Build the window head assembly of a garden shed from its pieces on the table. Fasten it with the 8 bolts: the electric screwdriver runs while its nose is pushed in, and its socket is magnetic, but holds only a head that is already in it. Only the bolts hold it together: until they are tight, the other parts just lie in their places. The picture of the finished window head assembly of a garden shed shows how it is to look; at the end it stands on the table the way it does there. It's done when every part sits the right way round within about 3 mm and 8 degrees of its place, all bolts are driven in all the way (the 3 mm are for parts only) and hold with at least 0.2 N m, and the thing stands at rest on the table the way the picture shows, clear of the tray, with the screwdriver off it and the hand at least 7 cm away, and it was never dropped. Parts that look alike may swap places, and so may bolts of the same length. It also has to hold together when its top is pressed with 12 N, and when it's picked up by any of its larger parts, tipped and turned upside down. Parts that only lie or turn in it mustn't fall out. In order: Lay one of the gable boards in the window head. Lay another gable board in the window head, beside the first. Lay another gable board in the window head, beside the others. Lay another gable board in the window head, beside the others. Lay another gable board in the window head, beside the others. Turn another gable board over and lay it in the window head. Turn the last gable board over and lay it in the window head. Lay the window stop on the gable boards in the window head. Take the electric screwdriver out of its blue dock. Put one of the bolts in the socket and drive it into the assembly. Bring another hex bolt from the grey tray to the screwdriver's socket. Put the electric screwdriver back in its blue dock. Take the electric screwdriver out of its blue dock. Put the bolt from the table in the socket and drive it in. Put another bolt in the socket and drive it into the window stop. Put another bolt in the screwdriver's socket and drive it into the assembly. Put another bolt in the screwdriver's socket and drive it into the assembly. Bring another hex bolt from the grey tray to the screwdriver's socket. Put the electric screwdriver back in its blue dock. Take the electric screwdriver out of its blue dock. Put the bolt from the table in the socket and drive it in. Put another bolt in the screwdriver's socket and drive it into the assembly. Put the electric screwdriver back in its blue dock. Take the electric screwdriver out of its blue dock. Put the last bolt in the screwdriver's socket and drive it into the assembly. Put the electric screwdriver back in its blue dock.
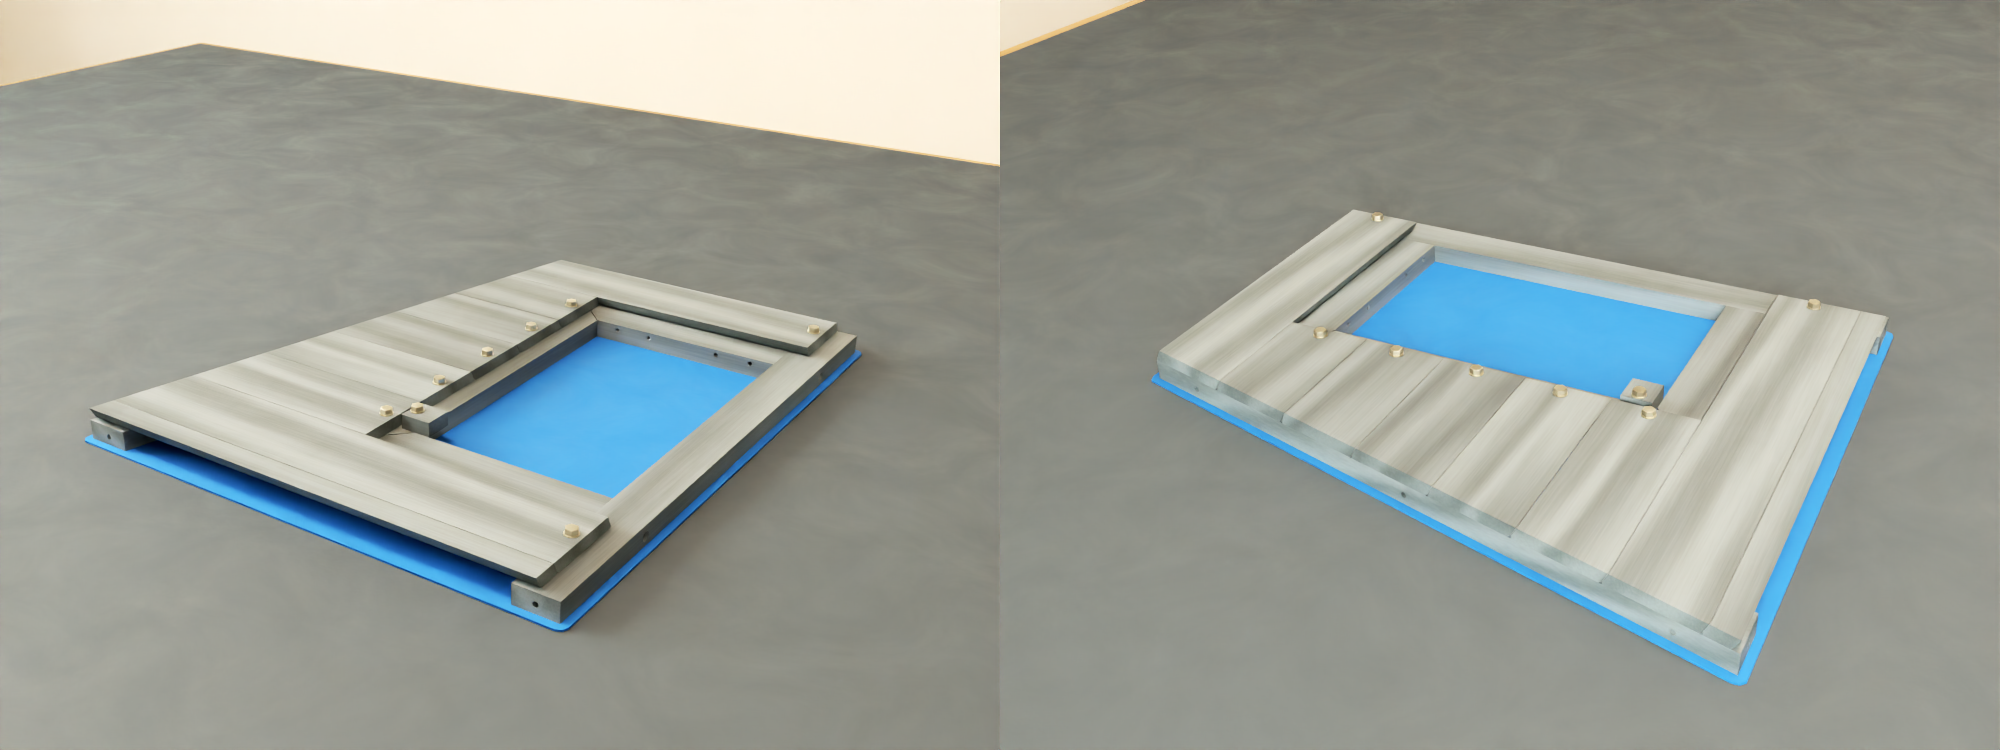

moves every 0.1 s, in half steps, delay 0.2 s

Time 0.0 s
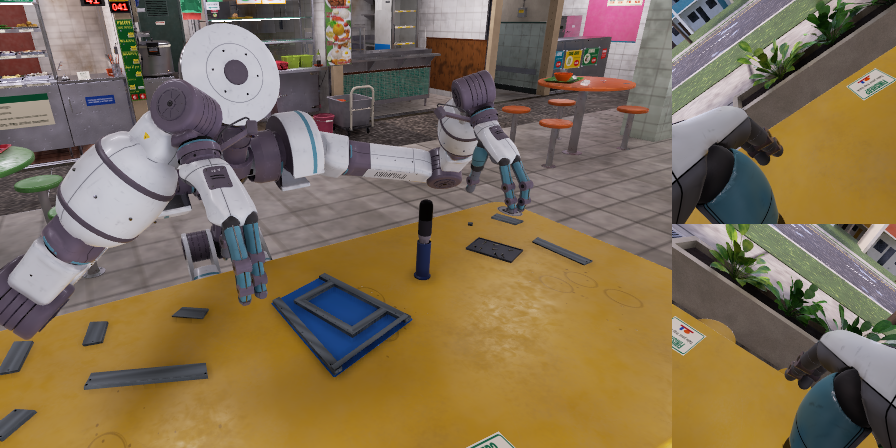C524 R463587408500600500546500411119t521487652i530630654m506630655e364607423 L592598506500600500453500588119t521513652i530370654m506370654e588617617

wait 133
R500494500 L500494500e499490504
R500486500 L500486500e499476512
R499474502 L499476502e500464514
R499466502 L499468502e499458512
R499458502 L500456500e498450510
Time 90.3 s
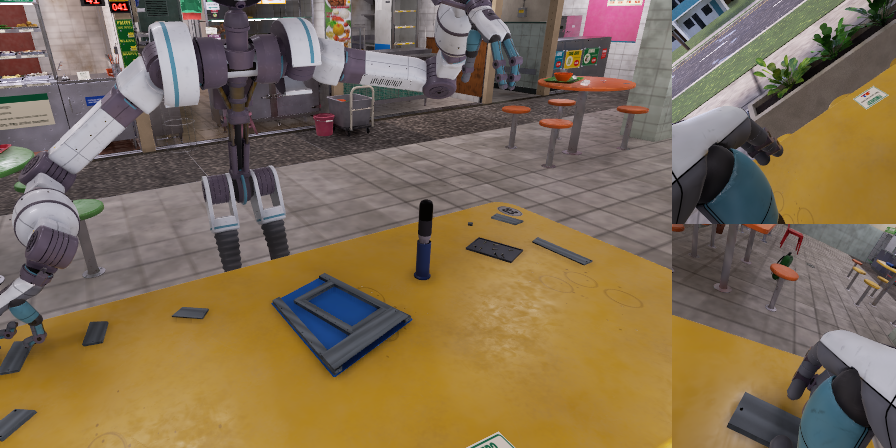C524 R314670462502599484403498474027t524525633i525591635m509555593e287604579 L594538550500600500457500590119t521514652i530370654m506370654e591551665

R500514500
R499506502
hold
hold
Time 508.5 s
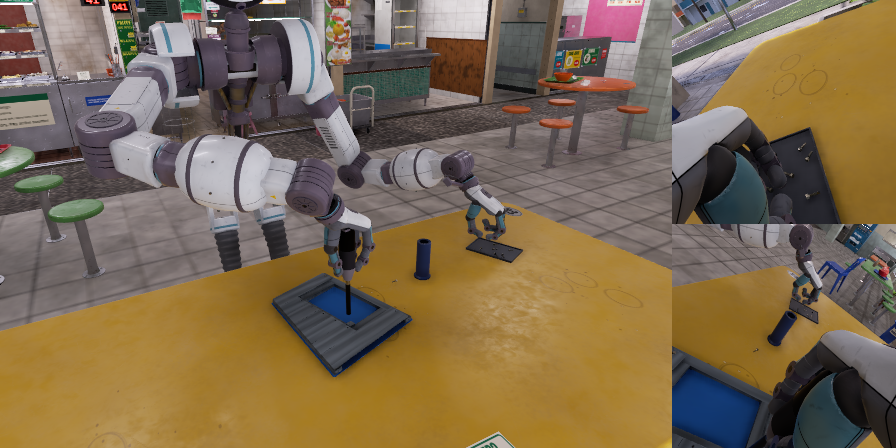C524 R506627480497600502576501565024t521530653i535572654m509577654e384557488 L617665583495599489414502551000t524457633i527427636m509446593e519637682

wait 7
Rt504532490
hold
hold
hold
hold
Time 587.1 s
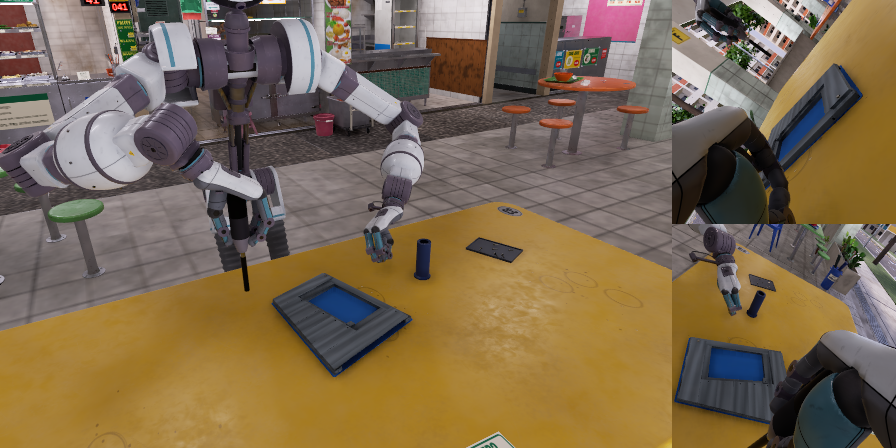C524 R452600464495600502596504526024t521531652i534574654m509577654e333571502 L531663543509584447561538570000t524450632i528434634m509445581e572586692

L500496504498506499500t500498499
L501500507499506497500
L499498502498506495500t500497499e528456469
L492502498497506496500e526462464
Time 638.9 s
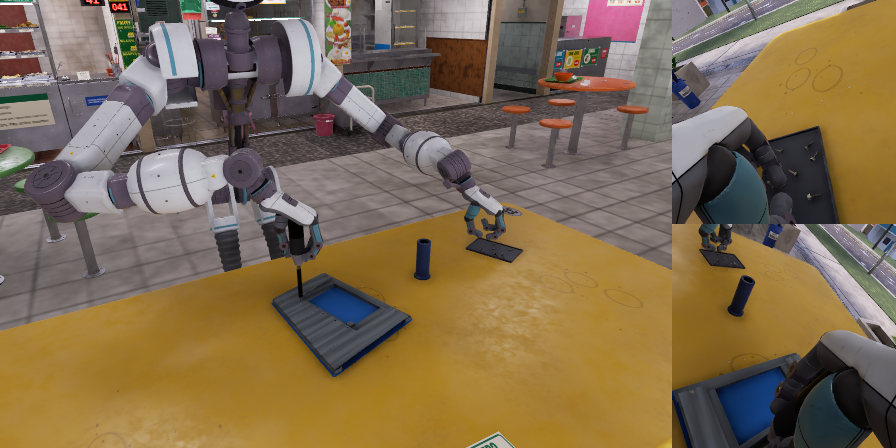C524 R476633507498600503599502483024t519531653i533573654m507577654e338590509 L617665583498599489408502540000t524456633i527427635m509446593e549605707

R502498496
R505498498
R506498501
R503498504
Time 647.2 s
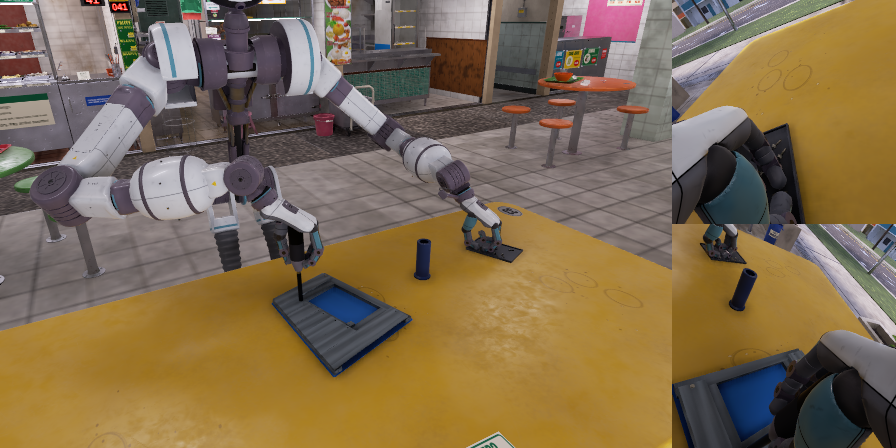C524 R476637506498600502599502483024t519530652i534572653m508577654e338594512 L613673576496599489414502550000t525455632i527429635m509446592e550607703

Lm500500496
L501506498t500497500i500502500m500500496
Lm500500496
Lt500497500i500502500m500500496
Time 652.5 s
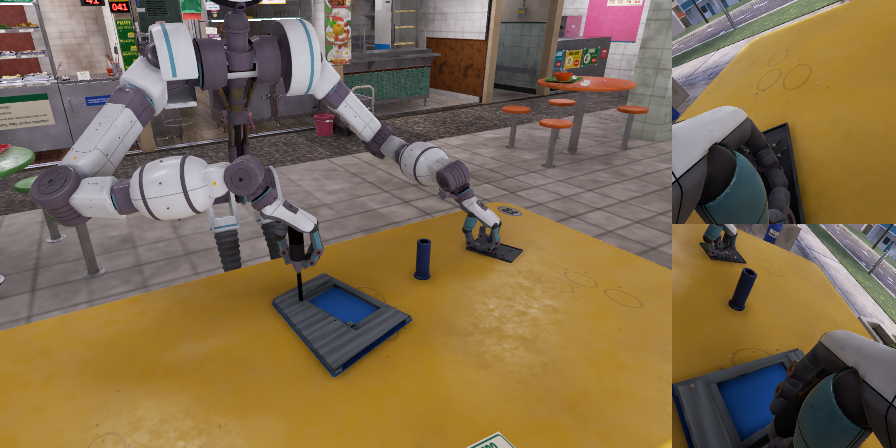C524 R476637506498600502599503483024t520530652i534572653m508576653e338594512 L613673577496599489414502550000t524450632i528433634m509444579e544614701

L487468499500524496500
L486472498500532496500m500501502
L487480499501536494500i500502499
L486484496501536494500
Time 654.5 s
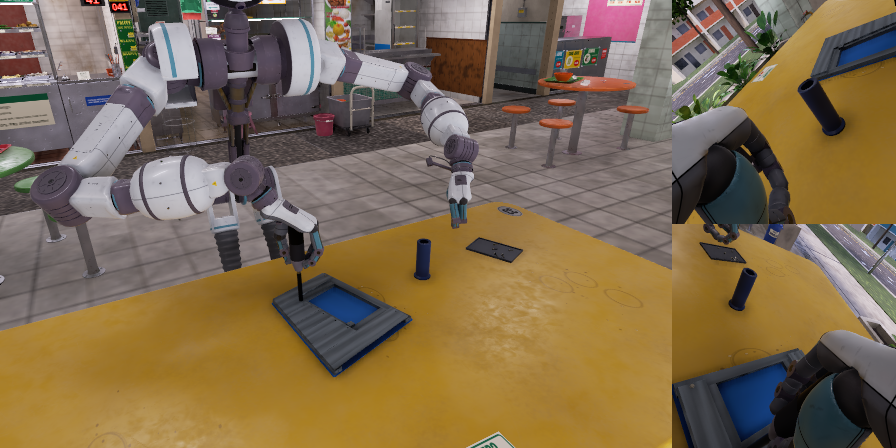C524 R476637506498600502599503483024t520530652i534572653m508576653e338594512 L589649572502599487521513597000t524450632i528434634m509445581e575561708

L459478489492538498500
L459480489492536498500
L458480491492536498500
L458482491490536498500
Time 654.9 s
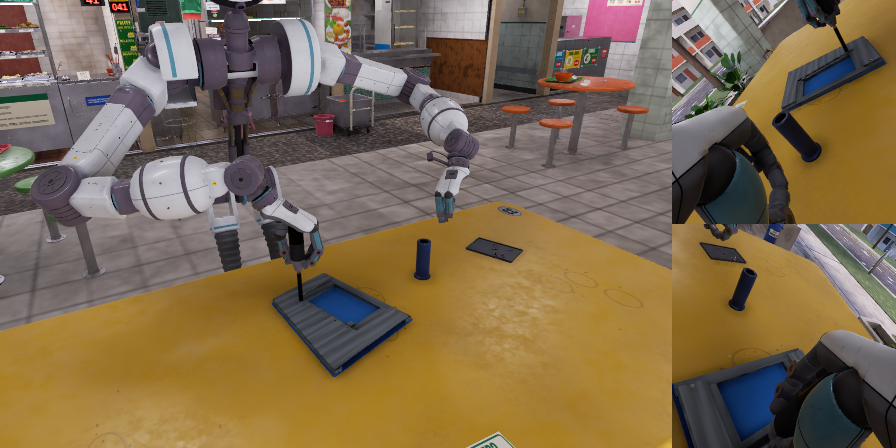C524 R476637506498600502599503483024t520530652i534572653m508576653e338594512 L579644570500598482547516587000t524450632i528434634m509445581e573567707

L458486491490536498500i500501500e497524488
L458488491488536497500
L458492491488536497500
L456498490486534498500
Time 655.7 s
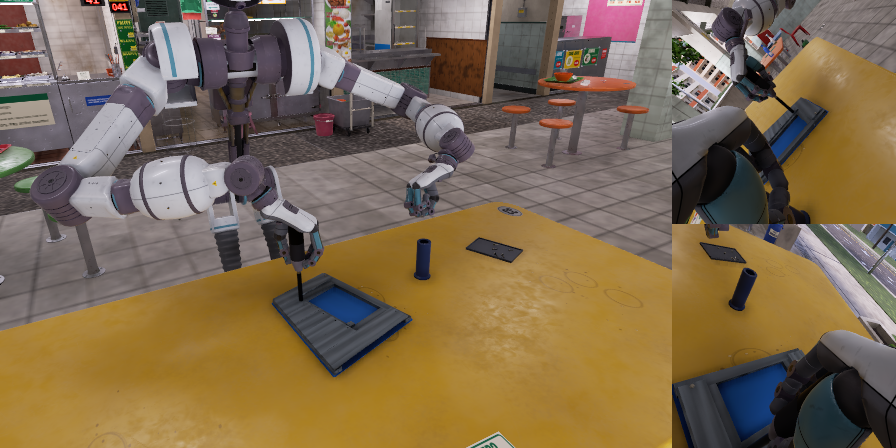C524 R476637506498600502599503483024t520530652i533572653m508576653e338594512 L560639566493593465584525548000t524450632i528434635m509445581e570580702

L459518489480530495500t501498499
L458524491479530492500
L457526493479528492500
L457530493477526493500e480538491
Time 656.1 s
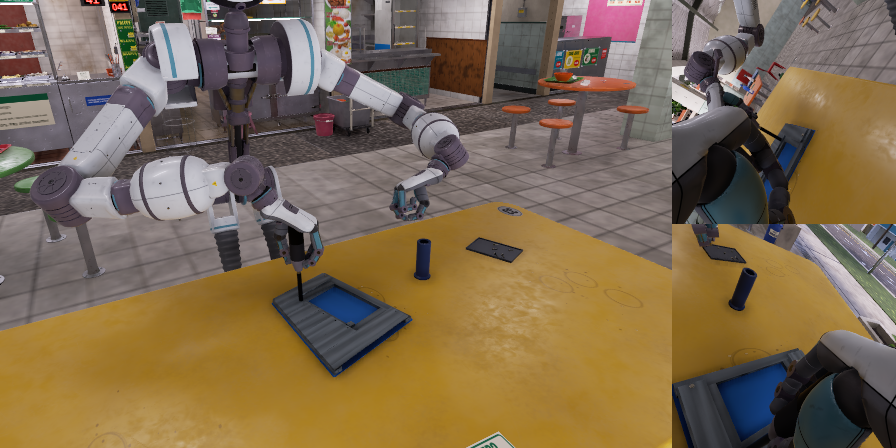C524 R476637506498600502599503483024t520530652i534572653m509576654e338594511 L550642564487588454594526523000t524450632i528434635m509445581e566589699

L460534492477526493500
L460540492476526491500
L460542490474524490500
L460546492473522492500
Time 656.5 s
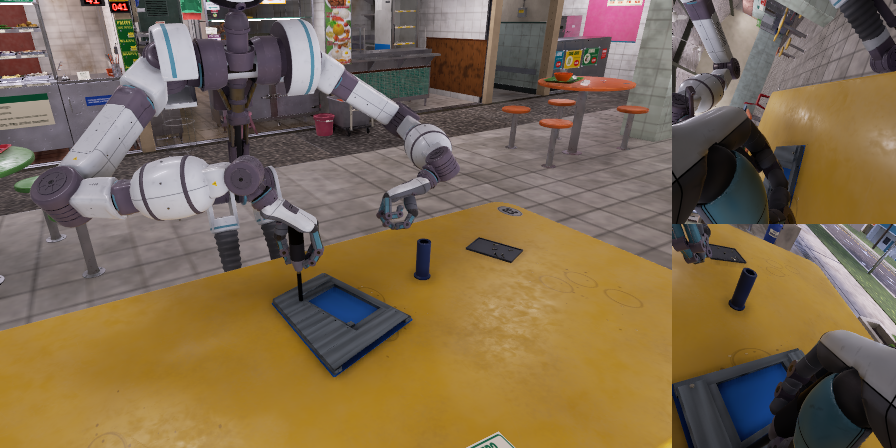C524 R476637506498600502599503483024t520530652i534572653m509576654e338594511 L540648562481579442598522498000t524450632i528434635m509445581e561598698

L461544493474522490500
L461540495474520490500
L461534495472518489500
L463526494476514491500
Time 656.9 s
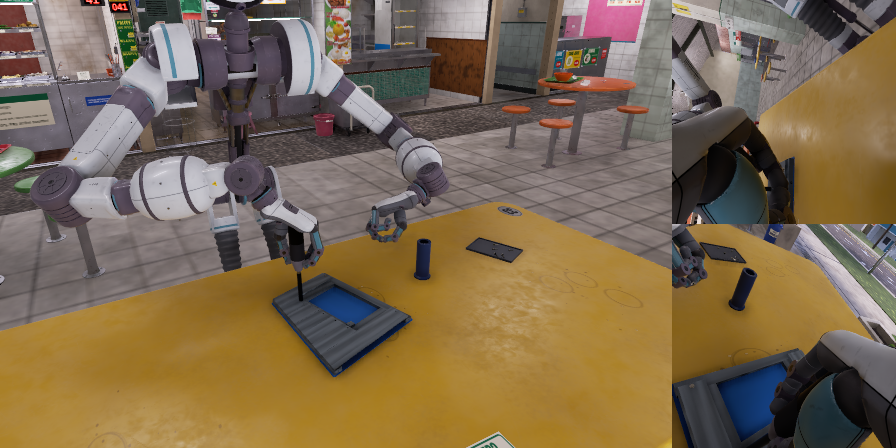C524 R476637506498600502599503483024t520530652i534572653m509576654e338594511 L531657560476567430597512478000t525450632i528434635m509445581e554607697

L468516494479512492500
L478510496486508496500
L487506499495502497500
L495502497498500499500
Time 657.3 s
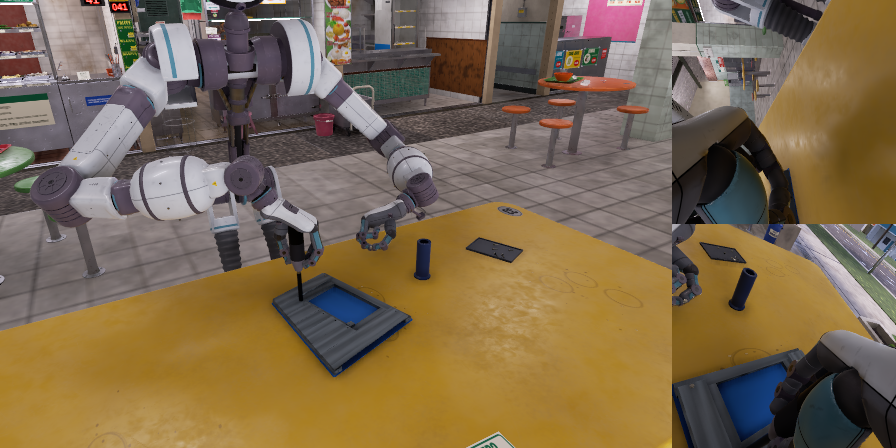C524 R476637506498600502599503483024t520530652i534572653m509576654e338594511 L523661559471555422594501466000t525450632i528434635m509445581e548613698

hold
hold
hold
hold
hold
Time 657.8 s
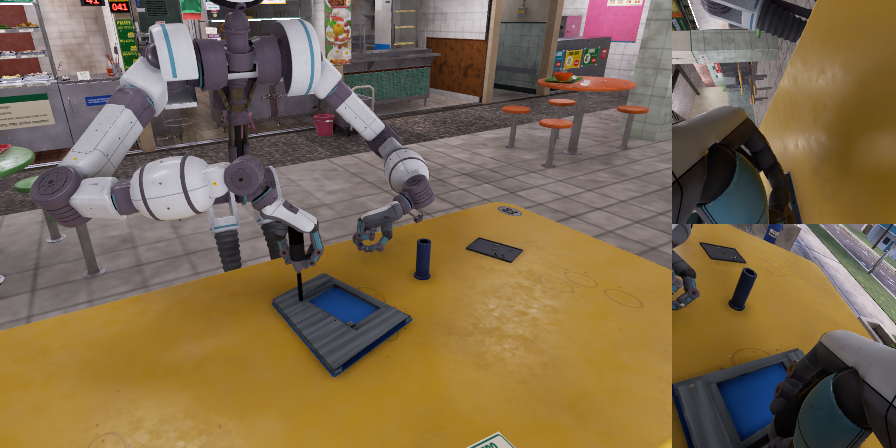C524 R476637506498600502599503483024t520530652i534572653m509576654e338594511 L522661559471555421594500466000t525450632i528434635m509445581e547613698

R499514502
R499510502
R499506502501496498500
R501504503501490498500
R501502503503488499500
R501500503503488499500
R501498503503490499500
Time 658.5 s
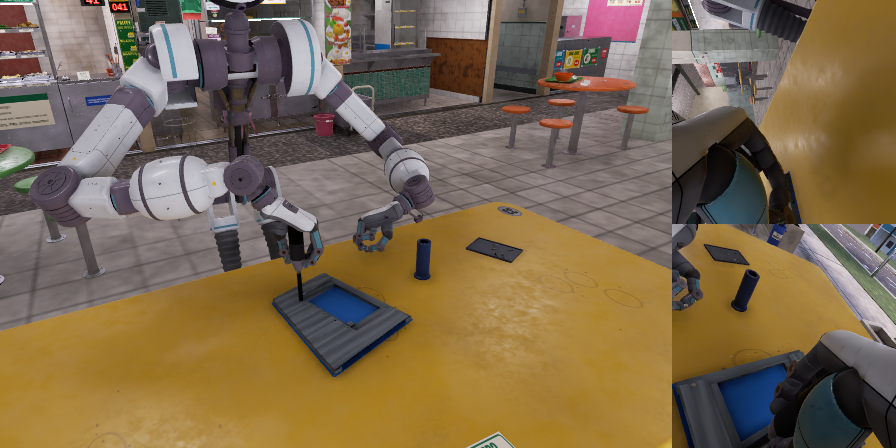C524 R476637506498600502599502488024t520530652i534572653m509576654e338593511 L522661558471555421594500466000t525450632i528434635m509445581e547613698

R501498503
R501494503501502498500
R501490503501506498500
R501490503i497486495
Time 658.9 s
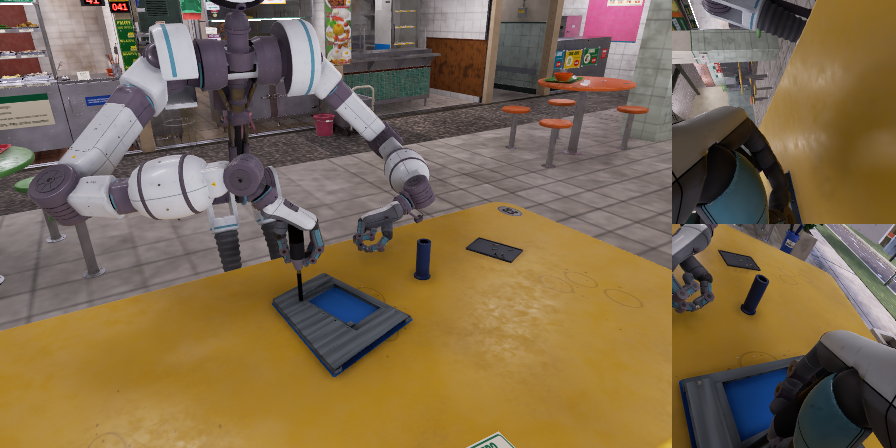C524 R476636506497600502600503493024t520530652i534572653m509577654e338593510 L522661558471555421594500466000t525450632i528434635m509445581e547613698

R501492503
Rt504531491m499484493
hold
hold
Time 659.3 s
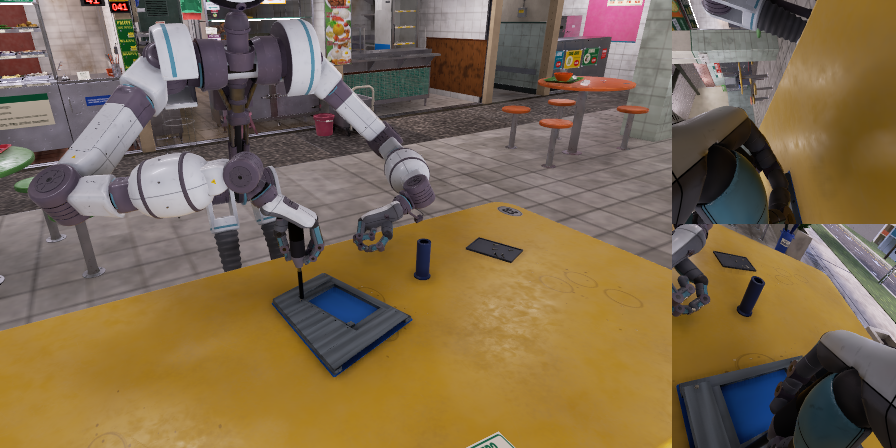C524 R476635507498600502600502490024t520531652i533573654m509577654e338593510 L522661558471555421594500466000t525450632i528434635m509445581e547613698

hold
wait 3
Rt503531491
hold
hold
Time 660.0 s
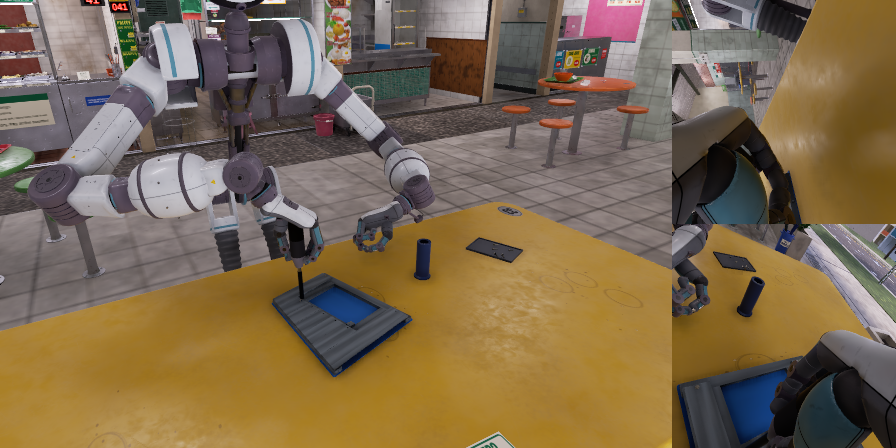C524 R476635507498600503600502490024t520531652i533573654m508577654e338593510 L522661558471555421594500466000t525450632i528434635m509445581e547613698

hold
hold
Lt500498499
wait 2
Li500502499
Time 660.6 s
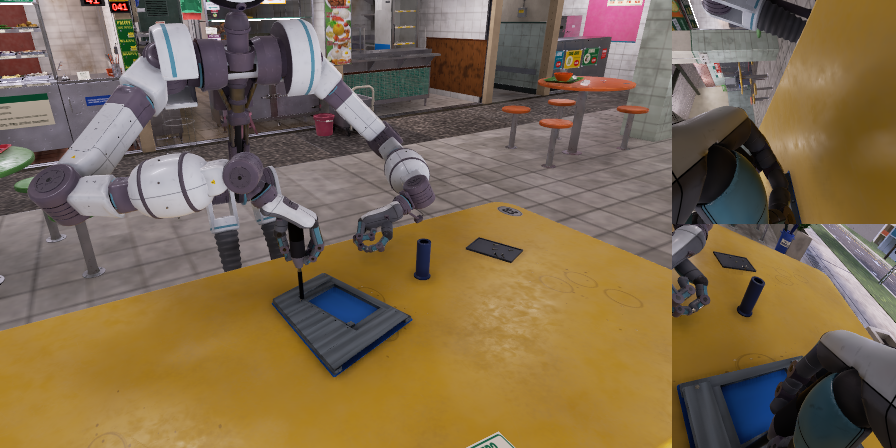C524 R476635507498600503600502490024t520531653i533573654m508577654e338593510 L522661558471555421594500466000t524450632i528434635m509445581e547613698

hold
hold
Rt503530490
hold
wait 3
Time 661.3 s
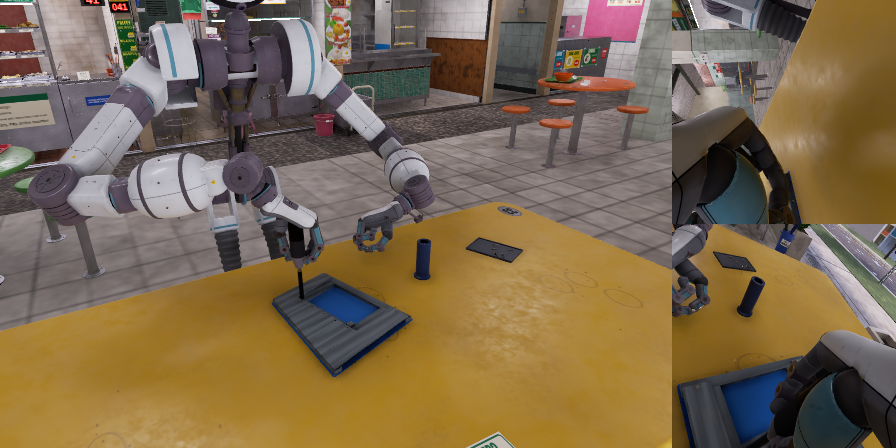C524 R476635507498600503600502490024t520531652i533573654m508577654e338593510 L522661558471555421594500466000t524450632i528434635m509445581e547613698

hold
hold
Rt502530491
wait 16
R500496500
R498492499
R500482500
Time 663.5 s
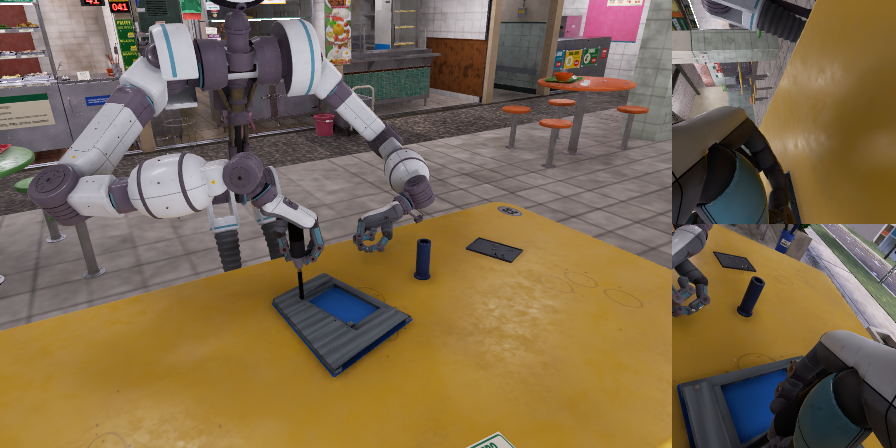C524 R476635507498600503600502490024t520531652i533573654m508577654e338593510 L522661558471555421594500466000t524450632i528434635m509445581e547613698

R501468503500496500500
R506458507501490498500
R513454510503480495500
R520458518504470491500e514480484
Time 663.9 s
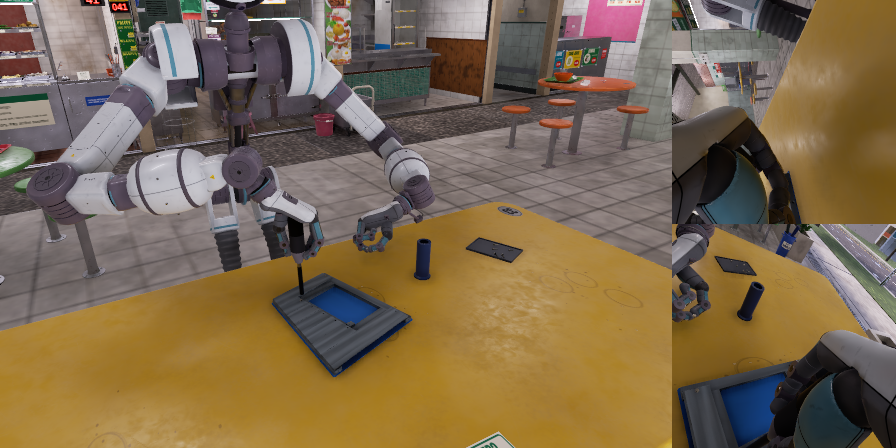C524 R477629507499600503600501494024t519531652i533573654m508577654e339590509 L522661558471555421594500466000t524450632i528434635m509445581e547613698

R525464523504466491500
R527470526504466491500
R530474530507466490500
R534474531507466490500
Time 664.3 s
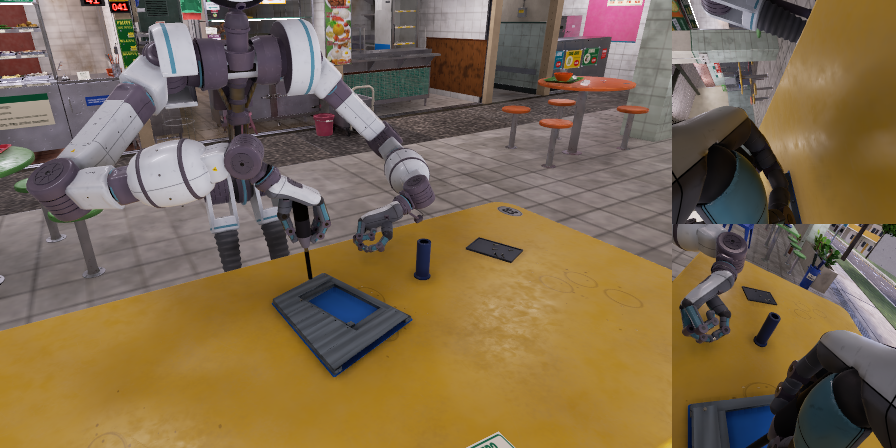C524 R483621513505600507598494521024t519531652i533573654m508577654e343588506 L522661558471555421594500466000t524450632i528434635m509445581e547613698

R536474532504466491500
R537476535504466491500
R538476538504466491500
R539478538504466491500
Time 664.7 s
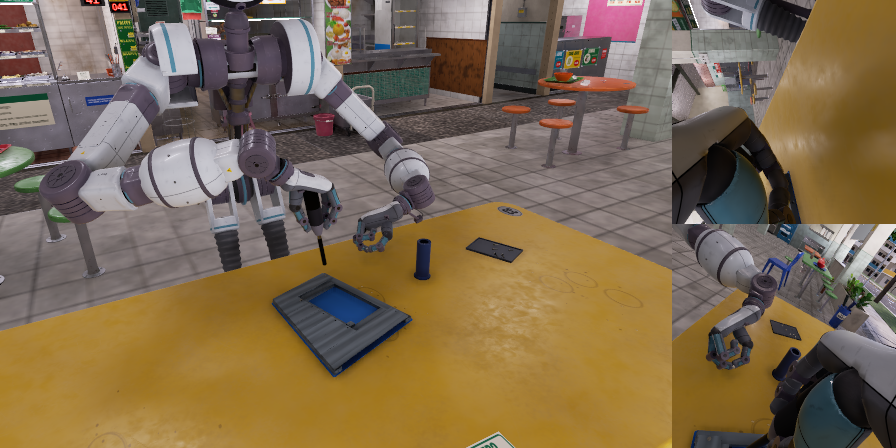C524 R491616521510599512588485545024t519531652i533573654m508577654e352589504 L522661558471555421594500466000t524450632i528434635m509445581e547613698

R542480538504466491500
R542484538504466491500
R540486537504466491500
R538490538504466491500e562506500
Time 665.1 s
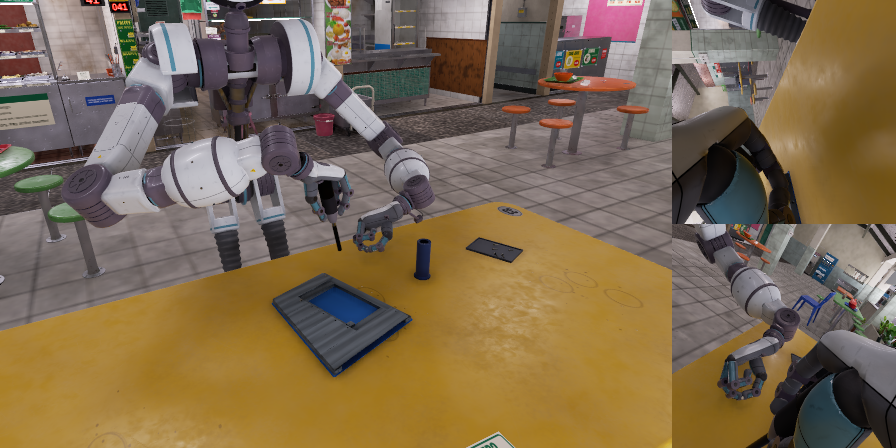C524 R499612528513598517575479563024t519531652i533573654m508577654e366592503 L522661558472555421594500466000t524450632i528434635m509445581e547613698

R536494537504466491500
R535498534504466491500
R531504532506466492500
R528508529504468491500t502530490
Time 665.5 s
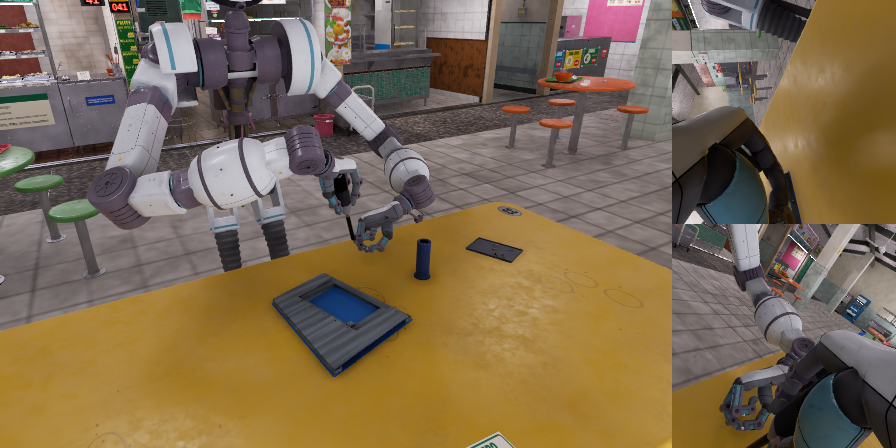C524 R508612537515596525551471581024t519531652i533573654m508577654e380594503 L522661558471555421594500466000t524450632i528434635m509445581e547613698

R527516528504470491500
R521522525503474493500
R513526519
R506524512498496499500
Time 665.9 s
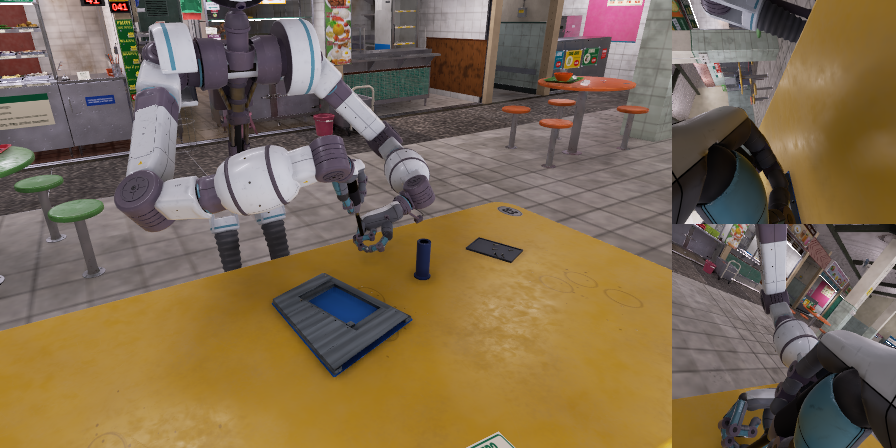C524 R513616543515594532532465588024t519531652i533573654m508577654e392597507 L522661558471555421594500466000t524450632i528434635m509445581e547613698

R501516507t502530491e502502501
R501506503
hold
hold
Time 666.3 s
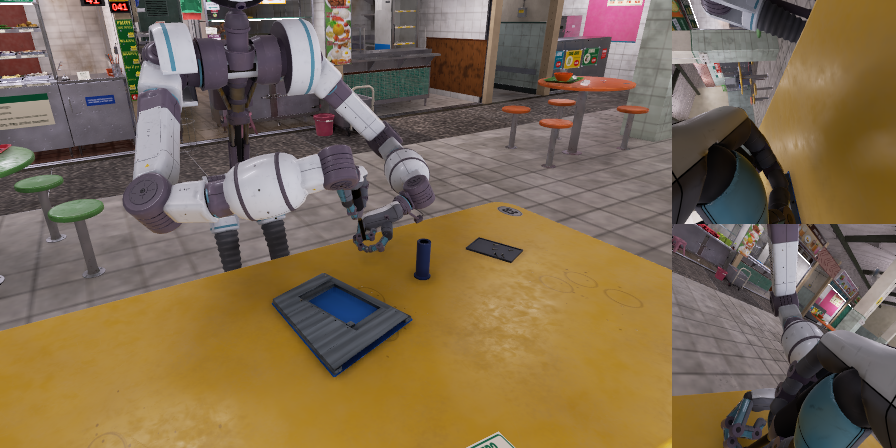C524 R513619545515594531531466589024t519531652i533573654m508577654e393598507 L522661558471555421594500466000t524450632i528434635m509445581e547613698

hold
hold
Rm500484492
hold
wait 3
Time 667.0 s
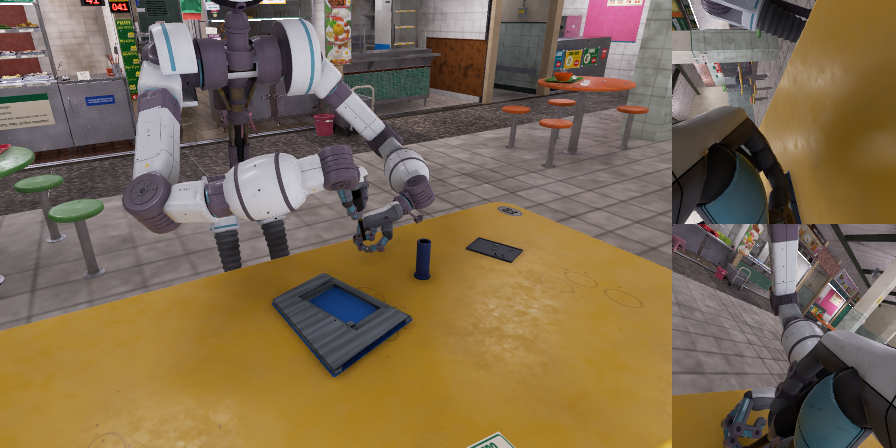C524 R513619545515594531531466589024t519531652i533573654m508577654e393598508 L522661558471555421594500466000t524450632i528434635m509445581e547613698

R499498502
R500504504
R504512506
R505518509
R505522509
R505524509
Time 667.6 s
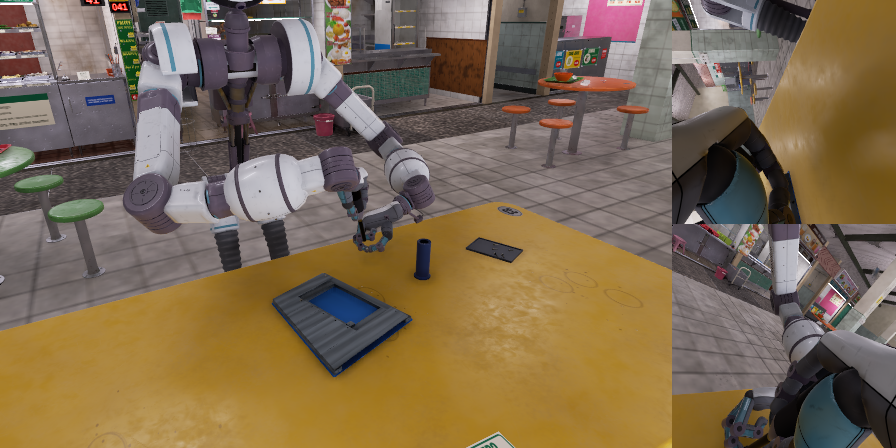C524 R514621546515594531531466589024t519531652i533573654m508577654e393600509 L522661558471555421594500466000t524450632i528434635m509445581e547613698

R505524509
R503518508
R502512505t503530491
R500506504 L500498500
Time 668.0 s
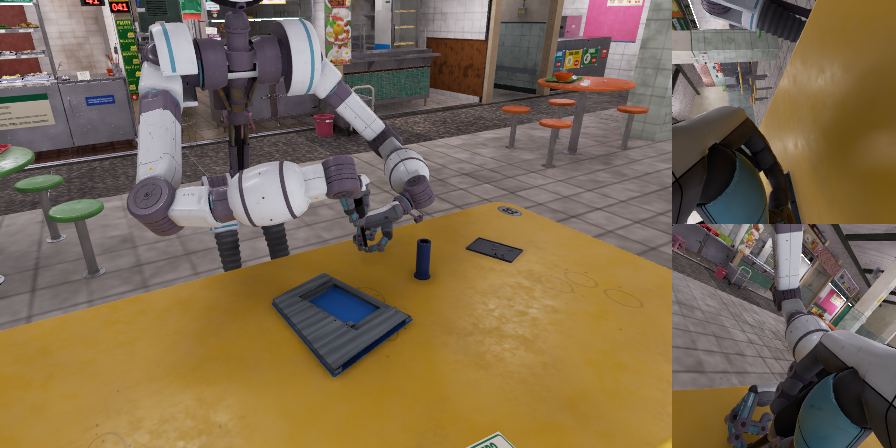C524 R515628548515594531531466589024t519531652i533573654m508577654e394602511 L522661558471555421594500466000t524450632i528434635m509445581e547613698

R497506505
hold
R500502500
R503502499
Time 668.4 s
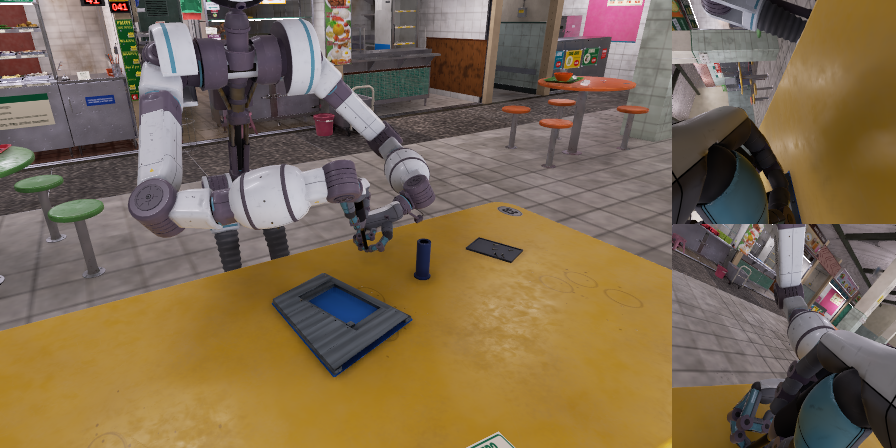C524 R515629549515594531531466589024t519531652i533573654m508577654e393603511 L522661558471555421594500466000t524450632i528434635m509445581e547613698

R503502499 L500502500
R504500500
R504498500 L499498502
R504498502
